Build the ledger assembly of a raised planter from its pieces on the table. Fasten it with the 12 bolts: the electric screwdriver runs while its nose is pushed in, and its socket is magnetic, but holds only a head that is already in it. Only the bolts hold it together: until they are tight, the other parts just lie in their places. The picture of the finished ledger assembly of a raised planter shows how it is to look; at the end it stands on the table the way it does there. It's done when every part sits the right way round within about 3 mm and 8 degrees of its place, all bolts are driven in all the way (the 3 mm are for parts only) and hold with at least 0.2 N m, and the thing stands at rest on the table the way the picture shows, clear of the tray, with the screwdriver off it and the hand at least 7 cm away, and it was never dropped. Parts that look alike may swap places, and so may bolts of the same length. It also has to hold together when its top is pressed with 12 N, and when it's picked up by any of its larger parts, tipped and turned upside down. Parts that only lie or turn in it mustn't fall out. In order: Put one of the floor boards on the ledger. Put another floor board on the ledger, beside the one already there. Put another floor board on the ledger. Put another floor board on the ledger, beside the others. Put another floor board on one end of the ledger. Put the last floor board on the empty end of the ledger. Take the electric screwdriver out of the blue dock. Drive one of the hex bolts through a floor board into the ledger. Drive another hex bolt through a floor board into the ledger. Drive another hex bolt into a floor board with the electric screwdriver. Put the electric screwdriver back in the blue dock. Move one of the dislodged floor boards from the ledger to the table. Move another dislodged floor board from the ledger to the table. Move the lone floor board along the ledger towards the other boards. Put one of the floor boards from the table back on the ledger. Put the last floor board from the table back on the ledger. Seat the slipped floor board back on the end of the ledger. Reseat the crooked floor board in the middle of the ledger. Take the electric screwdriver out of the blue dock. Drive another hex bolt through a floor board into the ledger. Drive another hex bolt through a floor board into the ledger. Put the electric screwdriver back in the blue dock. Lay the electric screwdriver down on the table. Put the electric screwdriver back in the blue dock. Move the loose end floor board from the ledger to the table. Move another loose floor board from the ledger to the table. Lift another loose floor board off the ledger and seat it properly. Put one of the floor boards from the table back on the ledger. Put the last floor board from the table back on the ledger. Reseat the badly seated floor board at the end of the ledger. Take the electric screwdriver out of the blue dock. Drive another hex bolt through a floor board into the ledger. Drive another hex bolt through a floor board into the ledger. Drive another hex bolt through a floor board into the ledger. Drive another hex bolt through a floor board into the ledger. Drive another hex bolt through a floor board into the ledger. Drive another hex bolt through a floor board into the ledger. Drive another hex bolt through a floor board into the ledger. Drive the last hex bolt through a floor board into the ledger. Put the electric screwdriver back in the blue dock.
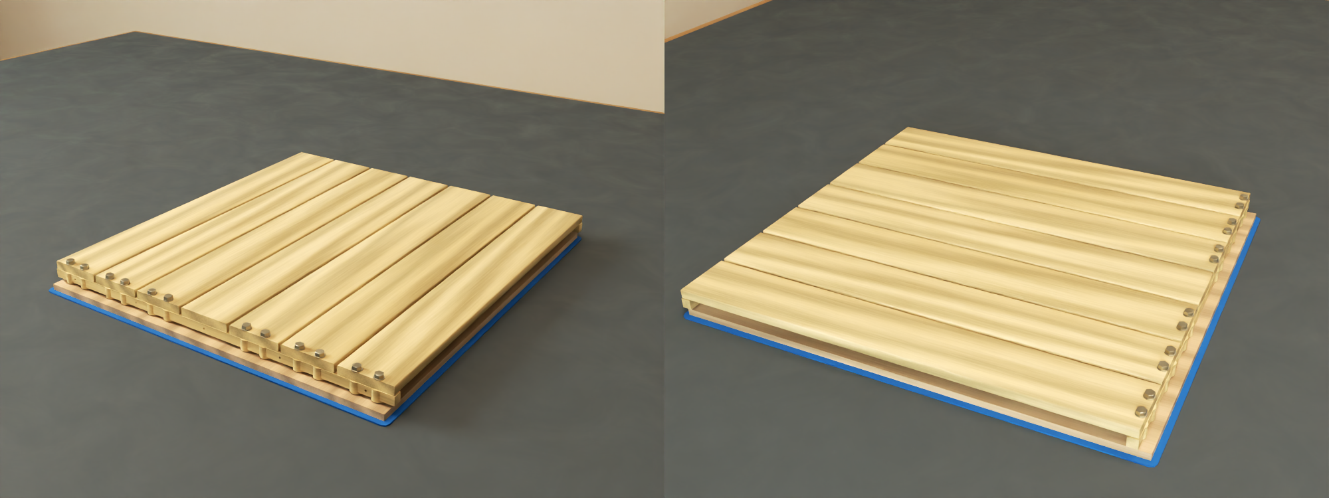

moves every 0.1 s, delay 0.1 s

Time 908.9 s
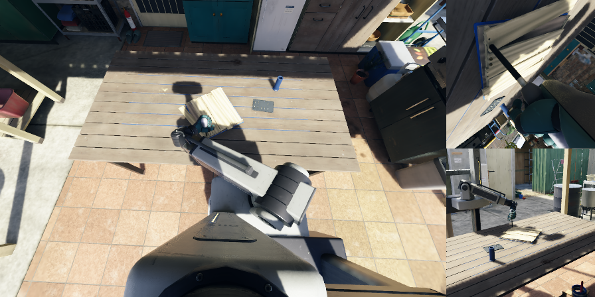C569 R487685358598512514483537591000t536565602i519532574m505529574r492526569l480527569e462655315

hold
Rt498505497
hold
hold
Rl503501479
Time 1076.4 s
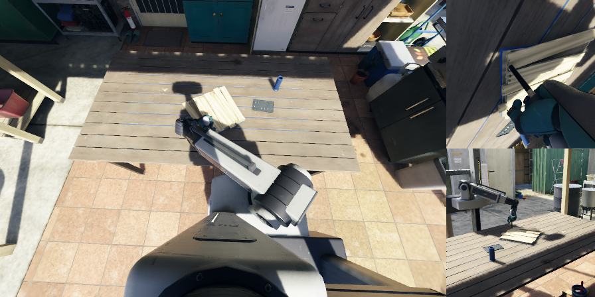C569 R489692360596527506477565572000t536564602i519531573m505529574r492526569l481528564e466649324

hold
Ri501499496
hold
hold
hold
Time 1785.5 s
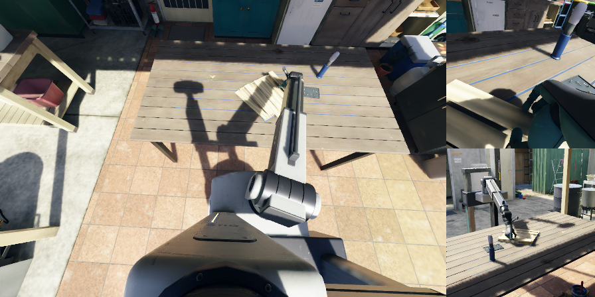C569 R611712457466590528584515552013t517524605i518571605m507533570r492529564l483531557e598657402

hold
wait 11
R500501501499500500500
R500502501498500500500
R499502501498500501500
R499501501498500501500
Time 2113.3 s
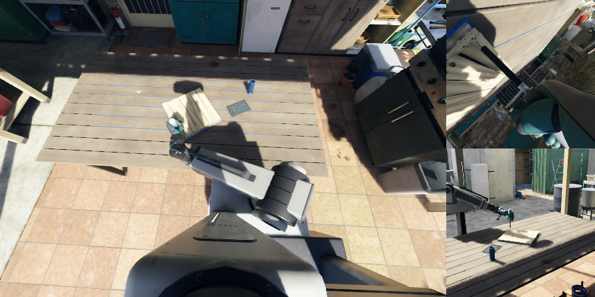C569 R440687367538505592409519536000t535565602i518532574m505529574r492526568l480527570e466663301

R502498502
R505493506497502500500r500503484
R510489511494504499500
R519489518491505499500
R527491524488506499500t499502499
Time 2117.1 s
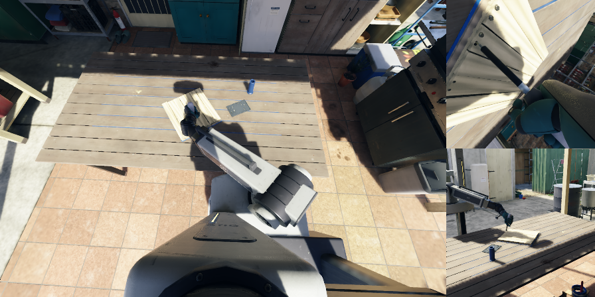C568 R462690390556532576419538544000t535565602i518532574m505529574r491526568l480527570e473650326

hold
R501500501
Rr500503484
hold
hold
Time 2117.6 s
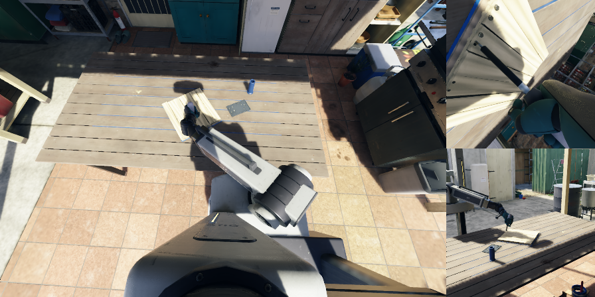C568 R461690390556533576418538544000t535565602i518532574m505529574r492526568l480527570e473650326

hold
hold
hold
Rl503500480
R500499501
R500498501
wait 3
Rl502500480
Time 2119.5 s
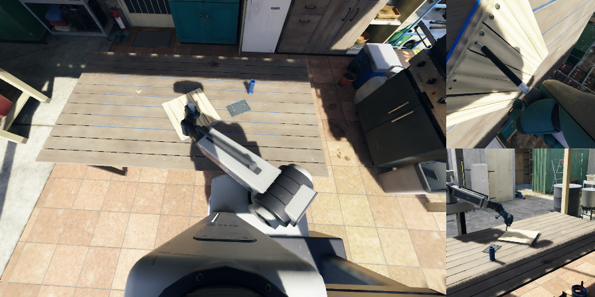C568 R462690390556532576419538544000t535565602i518532574m505529574r492526568l480527570e474650325

R501501501r499503484
R501501502
R501501502
R501501502
R501501503t499503499l502499481
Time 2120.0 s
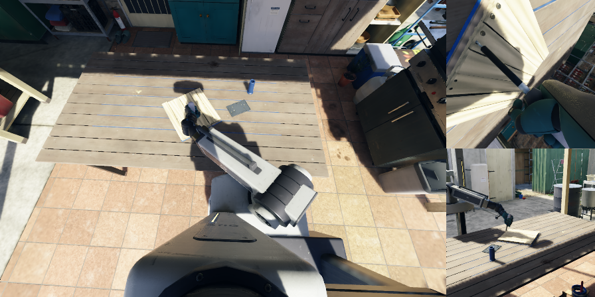C568 R462690390556533576418538544000t535565602i518532574m505529574r491526568l480527570e474650326

R501500501503501500500
R502495493509501500500
R503492486514500501500
R503491483516500501500
R502492483516500501500
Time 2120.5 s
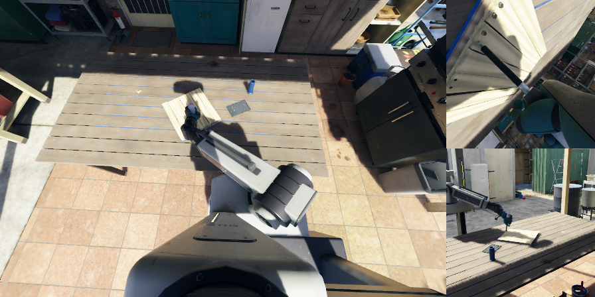C569 R466687379557520580419529551000t535565602i518532575m505529574r491526568l480527570e478655312

R501493484515500501500
R501495487512500500500
R501498493506500500500t499502498
Rl503500481
R501501501500500500500
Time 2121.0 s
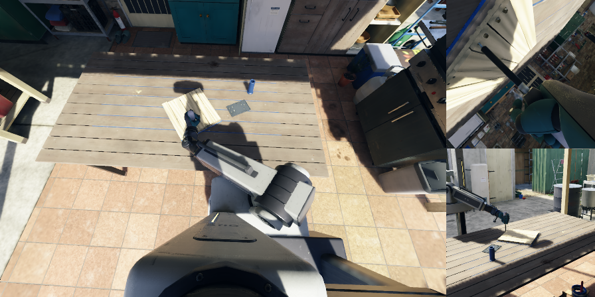C568 R463685380556506583418519554000t535565602i518532575m505529574r491526568l480527570e475660311

hold
hold
Rr500503484
Rl502500481
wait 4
Rt499502500
hold
R501500501
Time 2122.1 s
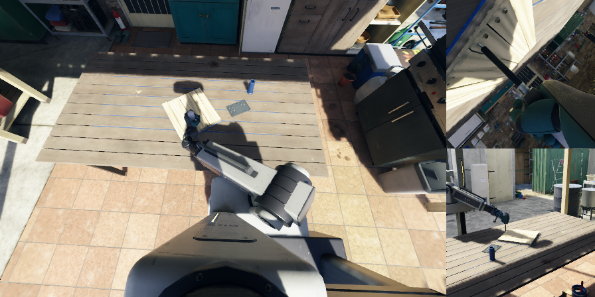C568 R463685380556506583418519554000t536565602i518532575m505529574r492526568l480527570e475660311

R501499502
R500498505496500499500
R499499507492500499500
R499500508490500500500
R498501509490500500500t498502498
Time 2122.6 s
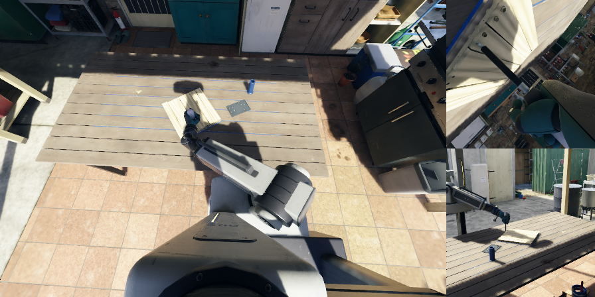C568 R463685382556512582418525552000t536565603i518532575m505529574r492526568l480527570e475657314

R498501510490500500500l503500480
R499502510490500500500
R499502509490500501500
R499502509490500501500t499502499
R499502509490500500500
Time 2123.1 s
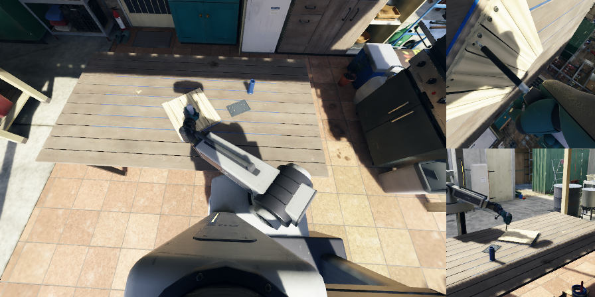C568 R461687387557527578419535547000t535565601i518532574m505529574r492526568l481527570e473651321

R499502508491500500500l502500481
R499502505
R500500502498500501500
hold
hold
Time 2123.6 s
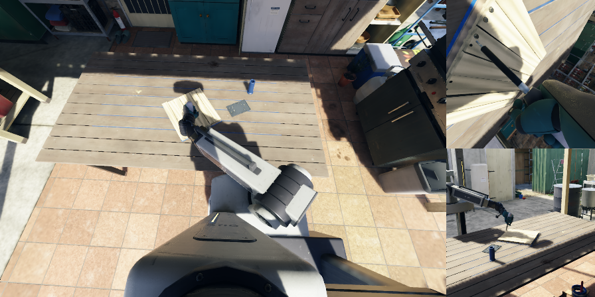C568 R461687389557532576419538545000t535565601i518532574m505529574r492526568l480527570e472649325

hold
hold
hold
hold
hold
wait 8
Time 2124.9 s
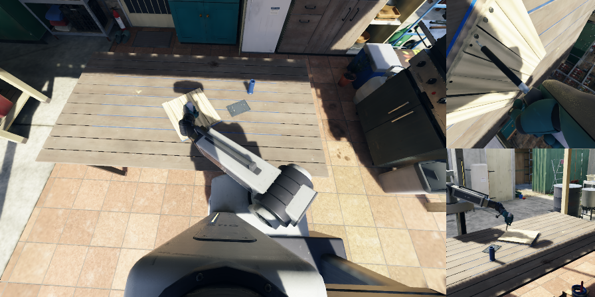C568 R461688389557532576419538545000t535565601i518532574m505529574r492526568l480527570e472649325

hold
Rl502499481
hold
Rr499502485
hold
hold
hold
Rl502500481
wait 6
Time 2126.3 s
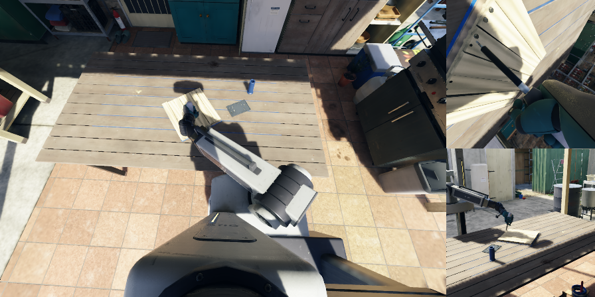C568 R461688389557532576419538545000t535565601i518532574m505529574r491526568l480527570e472649325

Rl503500481
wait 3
Rr500503485
hold
Rl502500481
hold
hold
R501499501
R501497501
hold
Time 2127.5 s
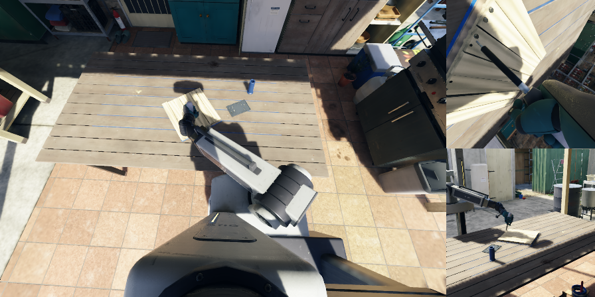C568 R461687389557532576419538545000t535565601i518532574m505529574r492526568l480527570e472648325

R500501500
R500503500
hold
hold
hold
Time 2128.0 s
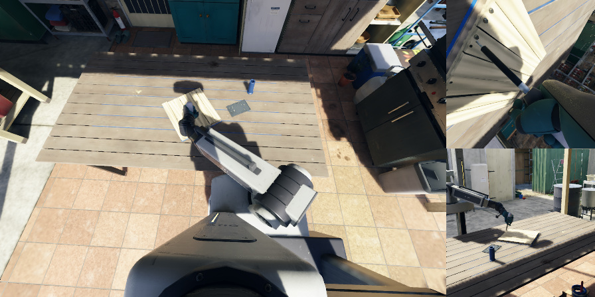C568 R460688389557532576419538545000t536565602i518532574m505529574r492526568l480527570e472649325

Rt500502499
hold
hold
Rt499502499
Rr499502484
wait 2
R502500501
R504502502
R505503502
R504502502t498502499
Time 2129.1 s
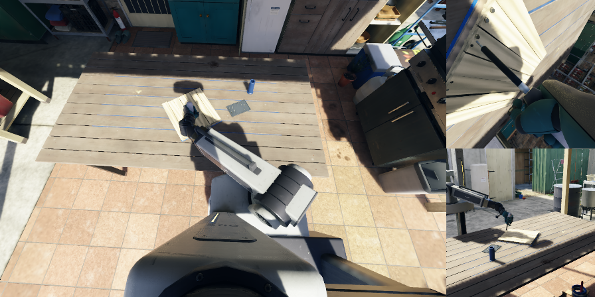C568 R462689389557532576419538545000t536565602i519532574m505529574r491526568l480527570e473650325

hold
R500501501r500503484
R500501502
R501501502
hold
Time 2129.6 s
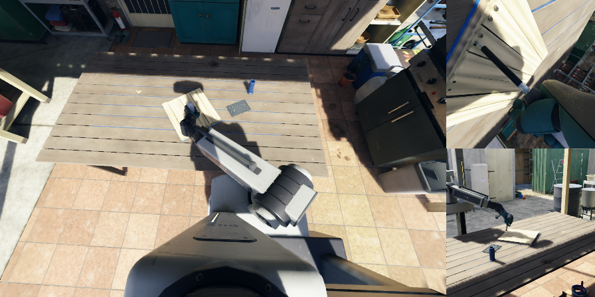C568 R462689390557532576419538545000t535565602i519532574m505529574r492526568l480527570e473650325

R501500501
R501500502
hold
R500500502
hold
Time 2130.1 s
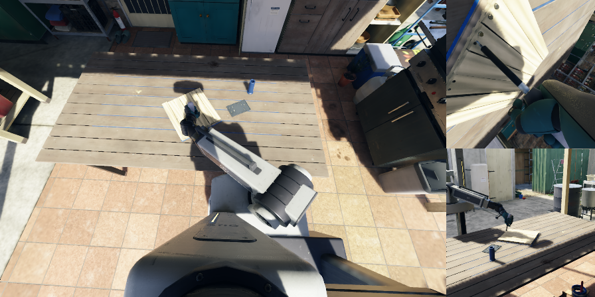C568 R462690390557532576419538545000t535565602i519532574m505529574r492526568l480527570e473651326

R501501501
R501501501
R501500501
hold
hold
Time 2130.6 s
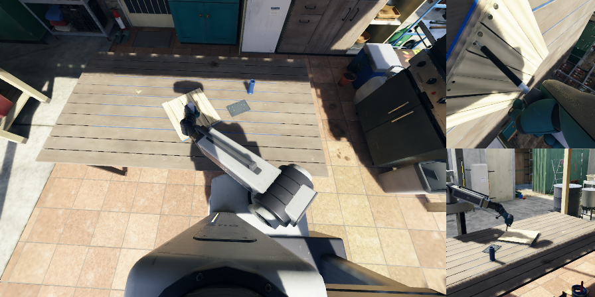C568 R462690390557533576419538544000t535565602i519532574m505529574r492526568l480527570e473650326

hold
hold
hold
hold
R501499500
Rr499502485
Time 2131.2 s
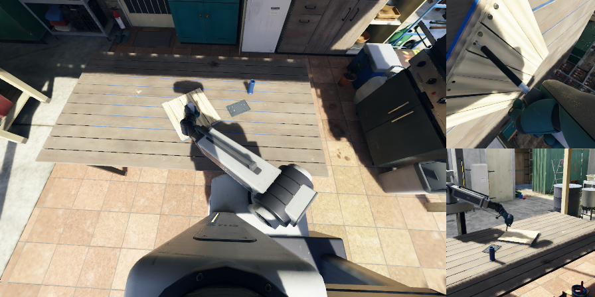C568 R462690390557533576419538544000t535565602i519532574m505529574r492526568l480527570e473650326

R500499500
hold
hold
hold
hold
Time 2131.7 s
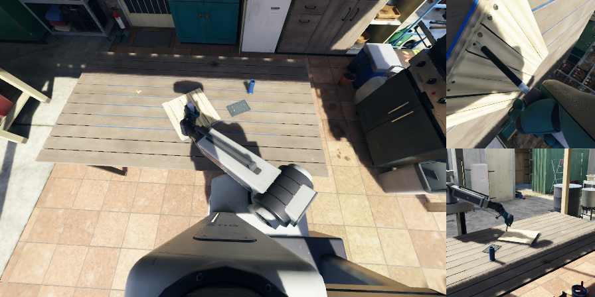C568 R461690390557532576419538545000t535565602i519532574m505529574r491526568l480527570e473650326

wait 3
Rr500502484
Rt499502499
R502500501
R504500502
R505500502499499500500
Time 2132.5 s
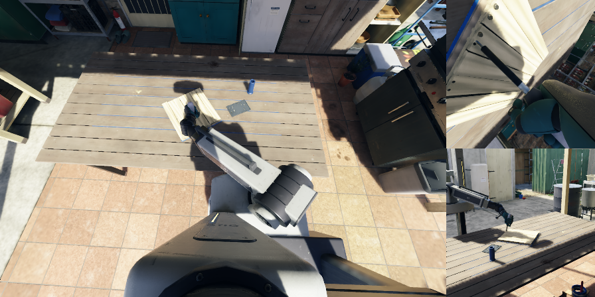C568 R462690390557532576419538544000t535565602i519532574m505529574r492526568l480527570e473650326

hold
R502501501
hold
R501501502
hold
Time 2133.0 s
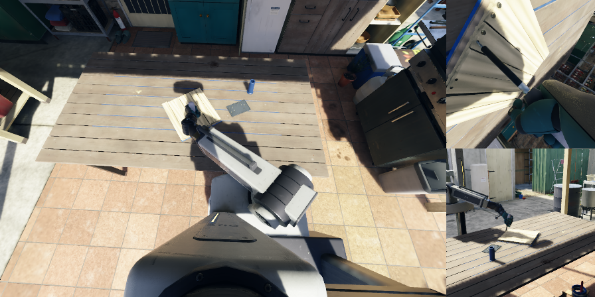C568 R463690391556533576419538544000t535565602i519532574m505529574r492526568l480527570e474650326

R500501502
R500500502
R501498500503500500500
R501494493509500501500
R501491486514500501500
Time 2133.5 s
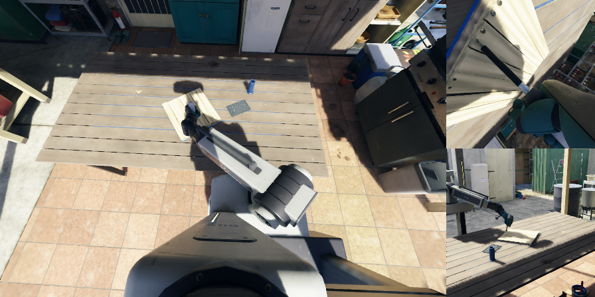C568 R463689390556528578418535546000t535565602i519532574m505529574r492526568l480527570e474652324

R502491483516500501500
R502493483516500501500
R502494484515500501500
R501495486512500501500
hold
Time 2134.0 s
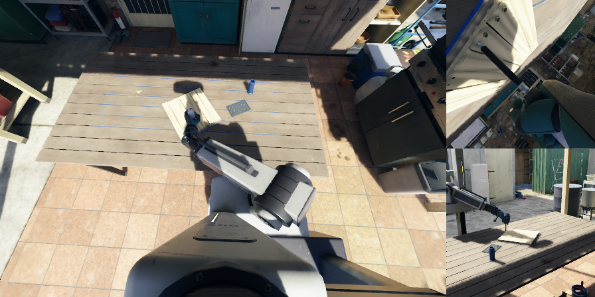C568 R463685380555507583418520553000t535565602i519532574m505529574r492526568l480527570e475660312

R501500499
R501501501
hold
R501501501500500500500r500502485
hold
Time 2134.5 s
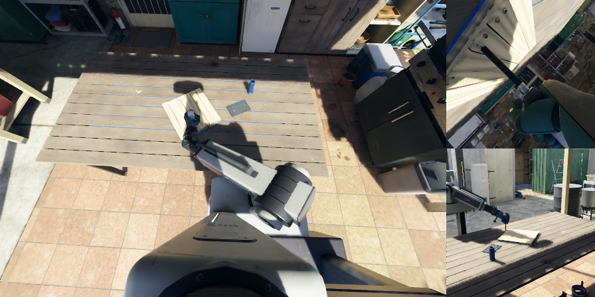C568 R463685380556506583418519554000t535565602i519532574m505529574r492526568l480527570e475660312

hold
hold
hold
hold
R500501501
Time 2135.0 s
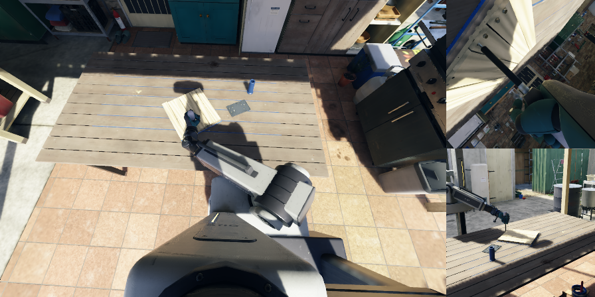C568 R463685380556506583418519554000t535565602i519532574m505529574r492526568l480527570e475660312

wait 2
R501499501
R501498501
R501498504497500499500
R500499507493500499500
R499501509490501500500r499502485
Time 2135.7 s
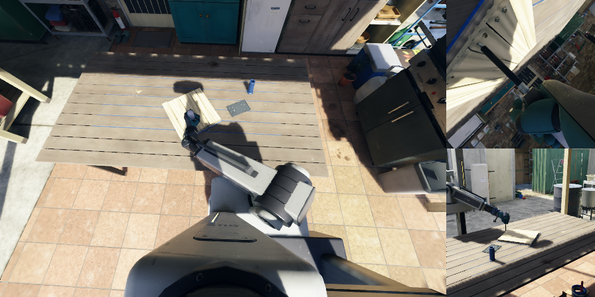C568 R463684381556508583418522553000t535565602i519532574m505529574r492526568l480527570e475658313

R499501510490500500500
R499501510490500500500
R499501509490500501500
R498502508490500501500
R499502508490500500500
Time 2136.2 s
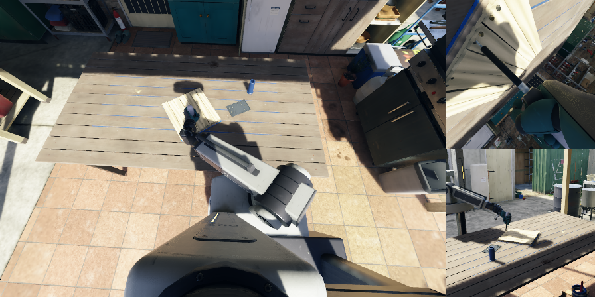C568 R462686386556522580419531549000t535565602i519532574m505529574r491526568l480527570e473652320

R499502509490500500500
R499502508491500500500
R500502505494500501500
hold
R501499501
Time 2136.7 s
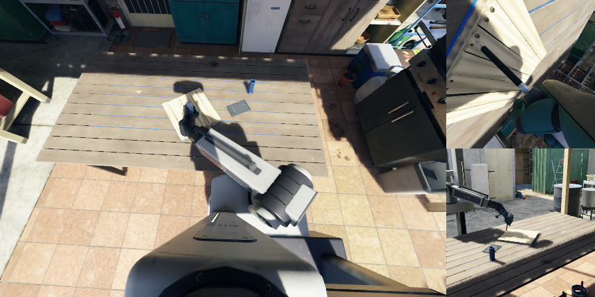C568 R461688389557532576419538544000t535565602i519532574m505529574r491526568l480527570e472649325

hold
hold
hold
Rr500502485
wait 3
R501500501
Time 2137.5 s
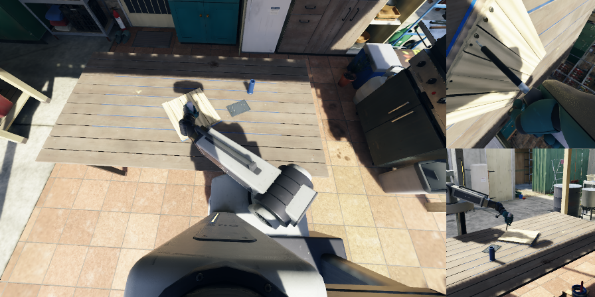C568 R461687389556532576419538544000t535565602i519532574m505529574r492526568l480527570e472649325

R502502502l502500480
R504504502
R503503502
R502501502
R501501502
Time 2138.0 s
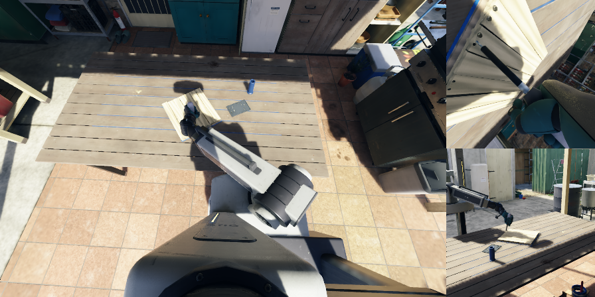C568 R462689389556532576419538544000t535565602i519532574m505529574r492526568l480527570e473650325

hold
R500501501
hold
R501501501
R501501501
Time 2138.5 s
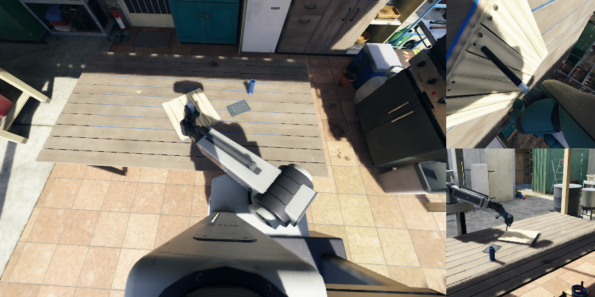C568 R461690390556532576419538544000t535565602i519532574m505529574r492526568l480527570e473650326

hold
R501500501
hold
hold
hold
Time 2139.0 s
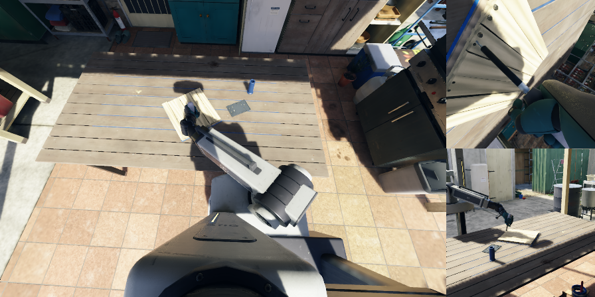C568 R462690390556533576419538544000t535565602i519532574m505529574r492526568l480527570e473650326

hold
hold
Rt498502499
R501498501
hold
R500498501
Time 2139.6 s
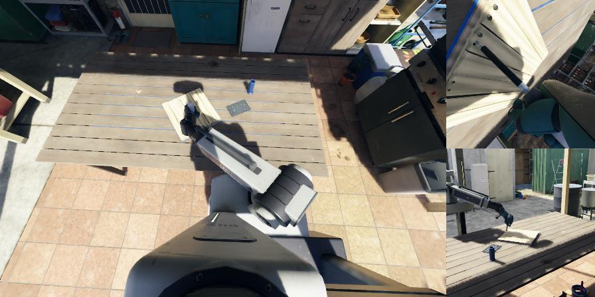C568 R462689390556533576419538544000t535565602i518532574m505529574r492526568l480527570e473650326

Rt499502499
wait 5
Rl503500481
hold
R502500501
R504500501
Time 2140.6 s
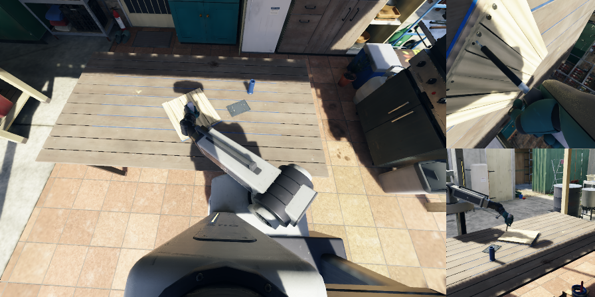C568 R461689390556532576419538544000t535565602i518532574m505529574r492526568l481527570e473650326

R505500500499499500500
R504500501l502500481
R502501501
R500501502
hold
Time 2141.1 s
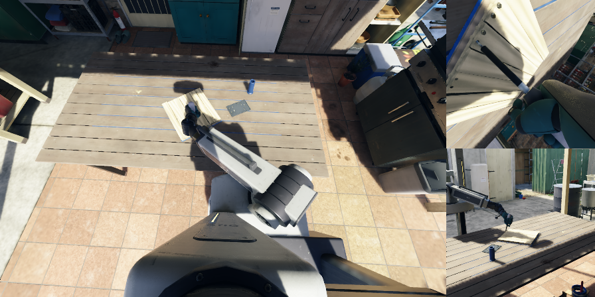C568 R463690390556532576418538544000t535565602i518532574m505529574r492526568l480527570e474650326

R501500502
R501500502
R500500503
R500499501502500500500
R502495494508501500500
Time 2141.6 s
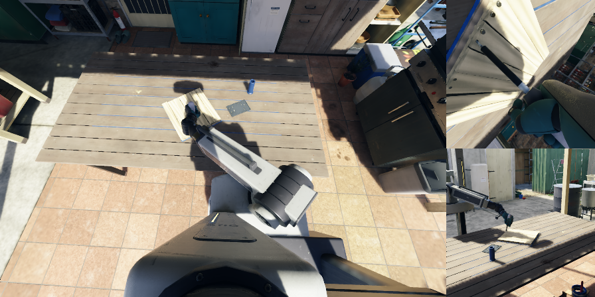C568 R462690391556532576419538544000t535565602i518532574m505529574r492526568l480527570e474651326

R503491487513501501500r499502485
R503491483516500501500
R503492483516500501500
R502493484515500501500
R501495487512500501500
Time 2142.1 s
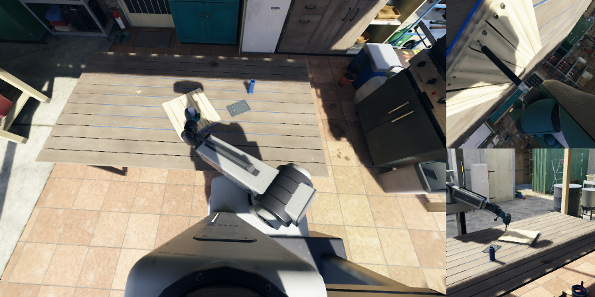C568 R463685383556513582418524552000t535565602i518532574m505529574r491526568l480527570e475658314

R500498493507500500500l502499481
R500500498
hold
hold
R501500500l502500481
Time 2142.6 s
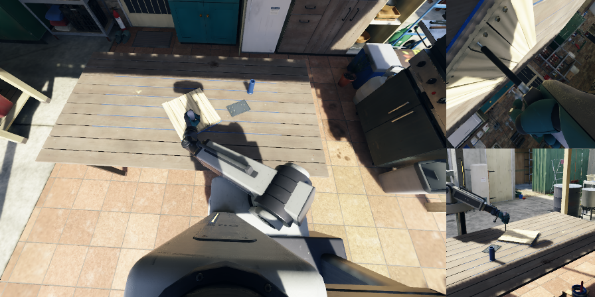C568 R463684380556505583418519554000t535565602i518532574m505529574r491526568l480527570e475660311

hold
hold
Rt499502499r500502486
hold
hold
hold
hold
Rl503500481
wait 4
R501501501
Rl502500481
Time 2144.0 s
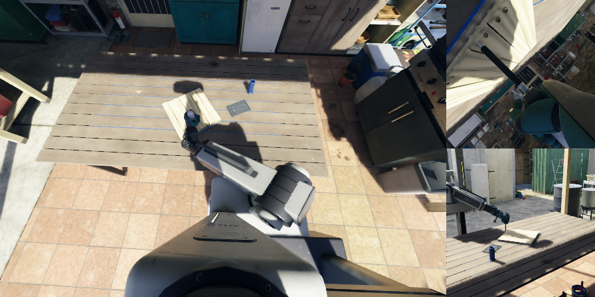C568 R463684380556505583418519554000t535565602i518532574m505529574r492526568l480527570e475660311

R501502501
R501503501
R501504501
R501504501
R501504501
